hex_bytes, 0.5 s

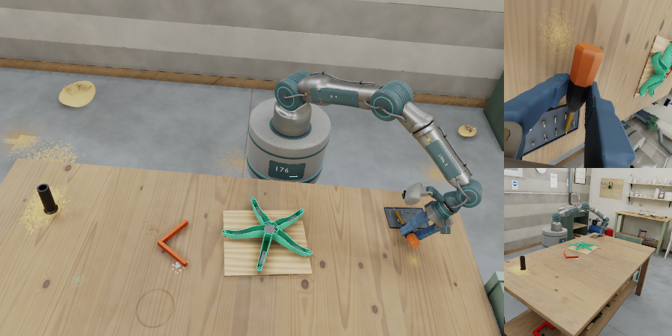R 594 1224 965, -58 82 -1, -81 -57 16, 31. Base. Camera 1283, 4 70 71, 100 -6 0

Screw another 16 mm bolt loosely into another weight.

84382D7B9800800800C1D800800800
